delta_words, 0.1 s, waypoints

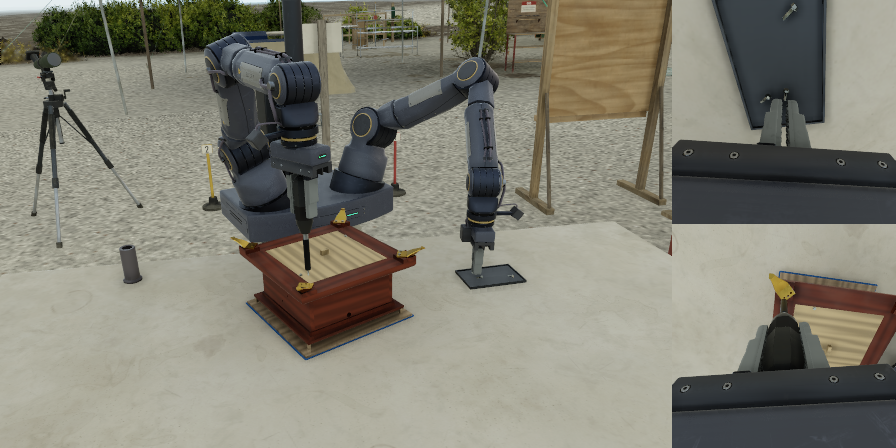R -71 348 955, 1 100 0, -72 0 70, 31. L 330 628 1249, -2 100 0, -2 0 -100, 5. Base. Camera 659, -1 37 93, 100 3 0

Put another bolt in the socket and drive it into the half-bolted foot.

R up 1 close 10 L right 0 open 3 B500500500
